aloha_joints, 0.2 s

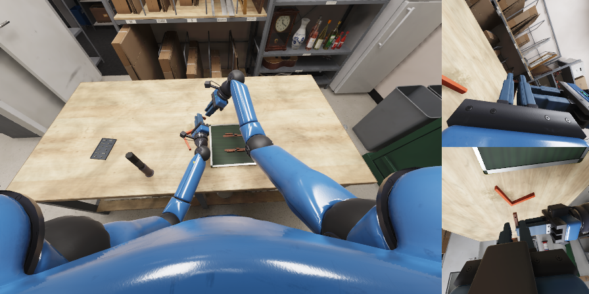R joints -11 47 62 38 -101 105, 664 32 214, -4 60 -80, -100 -10 -2, 20. L joints -24 4 95 -78 -30 -52, 650 86 193, 99 11 2, 5 -61 79, 13. Torso joints 636. Base. Camera 98 -4 786, 52 -3 -86, -6 -100 0
[-0.411, 0.064, 1.653, -1.354, -0.529, -0.908, 0.14, -0.190, 0.829, 1.081, 0.657, -1.770, 1.837, 0.21, 0.636, 0.000, 0.000, 0.000]

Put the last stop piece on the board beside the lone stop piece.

[-0.411, 0.064, 1.653, -1.355, -0.529, -0.907, 0.00, -0.204, 0.820, 1.034, 0.668, -1.716, 1.819, 0.21, 0.636, 0.000, 0.000, 0.000]
